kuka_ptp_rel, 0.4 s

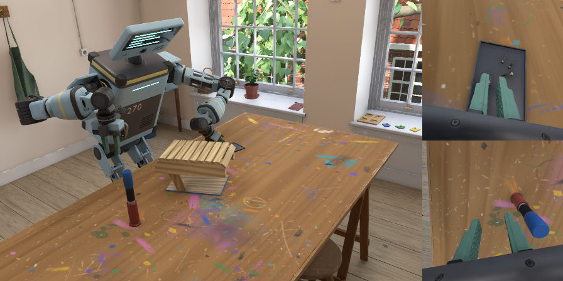R joints 145 77 -107 110 -80 99 -81, 424 -428 280, 0 0 -100, 91 41 0, 35. L joints 99 34 -109 115 -131 113 160, 417 269 41, 21 67 -71, 95 -30 0, 13. Torso joints 419. Base. Camera 1550 -1178 868, -59 70 -40, 78 62 -6

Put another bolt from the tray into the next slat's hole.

R: PTP_REL {A1 0.18, A2 0.02, A3 0.14, A4 -0.01, A5 0.08, A6 0.18, A7 0.00}
L: PTP_REL {A1 -0.19, A2 0.25, A3 -2.09, A4 -1.37, A5 -1.18, A6 -2.44, A7 0.14}
SET_torso({t1 -1.1})
